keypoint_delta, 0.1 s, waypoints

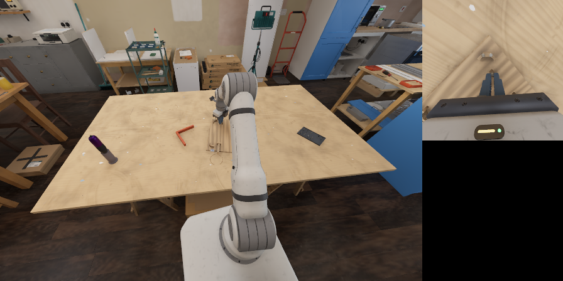R 67 636 754, 3 99 13, 68 -11 72, 6. Base. Head -14 48. Camera 675, 0 74 67, 100 0 0

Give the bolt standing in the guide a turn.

R493501500510500506509501488 B500500500 E504501
